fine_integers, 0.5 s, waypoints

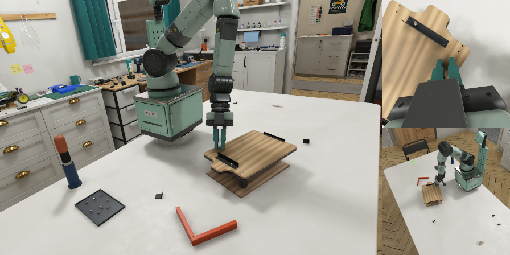R 336 -128 103, 18 -38 -91, -91 -42 0, 13. Camera 717 -763 517, -57 71 -41, 80 59 -8
33572,-12773,10290,24060,-15465,5323,1299

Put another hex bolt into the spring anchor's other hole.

33368,-12345,11010,22219,-14295,8288,1299
